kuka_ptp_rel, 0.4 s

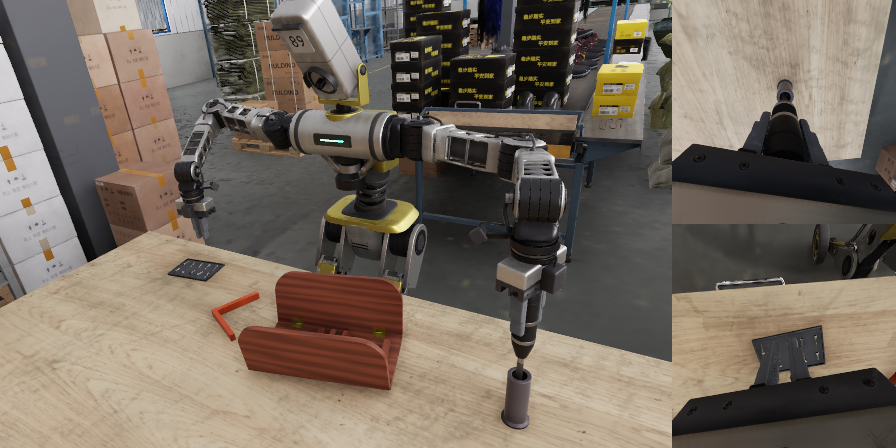R joints 55 102 -77 125 -97 68 15, 266 -422 855, 0 0 -100, -17 99 0, 14. L joints 95 68 -86 56 -93 98 -122, 454 571 984, 0 0 -100, -94 34 0, 38. Torso joints 389. Base. Camera 1087 664 1462, -74 -52 -43, -53 84 -10

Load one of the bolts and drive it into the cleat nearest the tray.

R: PTP_REL {A1 -0.08, A2 -0.08, A3 -0.13, A4 -0.06, A5 -0.14, A6 -0.17, A7 0.05}
L: PTP_REL {A1 7.49, A2 -2.32, A3 2.43, A4 -0.13, A5 -2.48, A6 9.41, A7 2.47}
L: GRIP(0.0)
SET_torso({t1 1.1})
